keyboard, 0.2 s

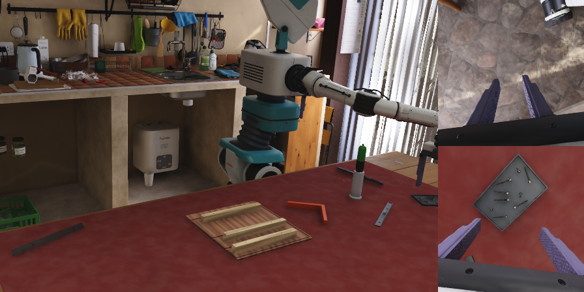R 848 630 1657, -1 100 0, 64 0 -77, 114. L 464 590 2565, 0 100 1, -97 0 -25, 43. Base. Camera 702, 2 29 96, 100 -5 0

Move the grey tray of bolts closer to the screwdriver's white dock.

R> d7 f1 w9 e8
